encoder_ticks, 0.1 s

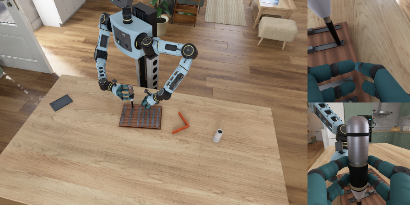R joints 36 -11 -64 64 119 -48 -1, 320 310 168, -34 94 1, 94 34 1, 26, tips 18 -21 130, 19 20 131, -19 21 131, -19 -21 131. L joints 69 119 -116 121 140 -42 -20, 247 354 56, 29 -65 -70, -91 -41 0, 0, tips 1 -1 132, 19 -13 105, -19 -13 106, -19 13 106. Torso joints 668. Base. Camera 826 1068 1166, -44 -46 -77, -72 70 -1
2460,1927,1316,2777,3397,1501,2040,26,18,-21,130,19,20,131,-19,21,131,-19,-21,131,2829,3402,733,3421,3642,1569,1824,0,1,-1,132,19,-13,105,-19,-13,106,-19,13,106,668,0,0,2048

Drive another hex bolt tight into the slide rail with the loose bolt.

2443,1947,1305,2826,3376,1520,2005,11,19,-1,122,20,-13,113,-18,-11,116,-18,12,114,2829,3403,734,3422,3641,1570,1824,0,1,-1,132,19,-13,105,-19,-13,106,-19,13,106,668,0,0,2048
